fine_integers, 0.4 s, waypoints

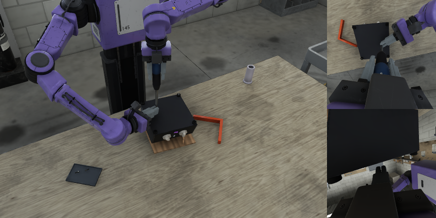R 456 -94 146, -35 91 -21, -93 -36 0, 2. L 458 -85 315, 0 0 -100, -42 -91 0, 34. Base. Camera 1193 -460 919, -64 35 -68, 48 88 1
45614,-9436,14621,-16573,11394,13366,189,45762,-8499,31497,30662,-6750,-62,3424,0,0,0

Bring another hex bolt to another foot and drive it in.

45609,-9427,14645,-16573,11390,13363,267,45201,-8381,30490,29069,-11866,-62,0,1,-1,0
